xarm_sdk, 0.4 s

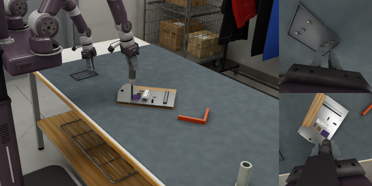R 484 -217 205, 26 -2 -97, -6 -100 1, 36. L 492 232 37, 9 -15 -99, 84 54 -1, 24. Base. Camera -430 -1482 845, 54 71 -45, 80 -59 2
right.set_servo_cartesian([483.7, -217.2, 205.1, 179.6, -14.8, -3.3])
right.set_gripper_position(326)
left.set_servo_cartesian([492.0, 232.3, 36.9, -179.6, 9.8, 122.8])
left.set_gripper_position(215)
base.move(0.0, 0.0, 0.0)

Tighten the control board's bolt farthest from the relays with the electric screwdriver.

right.set_servo_cartesian([484.9, -216.8, 200.4, 179.5, -14.9, -3.3])
right.set_gripper_position(236)
left.set_servo_cartesian([492.2, 232.2, 36.9, -179.6, 9.8, 122.8])
base.move(0.0, -0.1, 0.0)
